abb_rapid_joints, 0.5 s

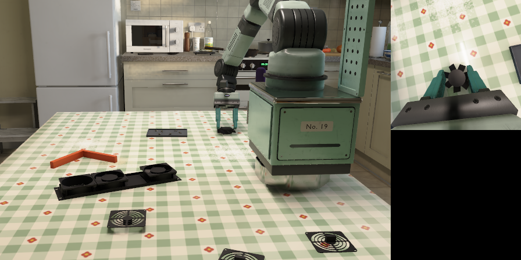R joints 94 68 21 87 -15 57 26, 102 -442 34, 5 49 -87, 100 -10 0, 52. Camera 362 1009 400, -10 -96 -25, -100 10 1
MoveAbsJ [94.1,67.7,21.0,87.4,-14.6,57.2,26.1], vmax, fine, tool0;
g_MoveTo 51.8;

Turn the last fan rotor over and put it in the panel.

MoveAbsJ [89.8,66.5,14.4,87.3,-7.1,56.4,20.5], vmax, fine, tool0;
g_MoveTo 46.8;
